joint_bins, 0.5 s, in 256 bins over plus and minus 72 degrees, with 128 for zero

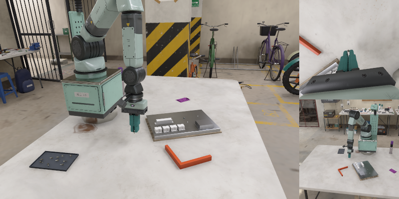R joints 25 43 -6 133 -22 1 -96, 286 -221 840, -1 -9 -100, -100 2 0, 6. Camera 550 -932 1271, -25 89 -37, 97 26 -2

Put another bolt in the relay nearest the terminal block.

64 137 100 127 137 119 136 10
